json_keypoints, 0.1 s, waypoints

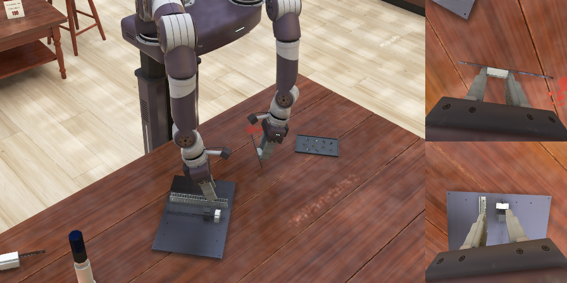R 428 -301 107, 22 22 -95, 79 -62 4, 38. L 370 -15 59, -13 -22 -97, -83 56 -2, 37. Base. Camera 1261 -1045 1218, -57 52 -64, 67 75 1
{"right": {"points": [401.6, -327.1, 221.0, 405.6, -283.0, 105.8, 451.3, -318.9, 108.3]}, "left": {"points": [386.1, 11.8, 175.0, 346.8, 0.8, 58.6, 393.9, -31.0, 59.5]}, "base": [0.0, 0.0, 0.000]}

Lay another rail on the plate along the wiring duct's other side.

{"right": {"points": [402.6, -321.7, 224.8, 406.0, -276.8, 109.8, 454.5, -308.8, 113.4]}, "left": {"points": [389.3, 13.7, 180.3, 353.6, 0.2, 64.0, 391.8, -29.9, 65.9]}, "base": [0.2, 0.8, 0.000]}
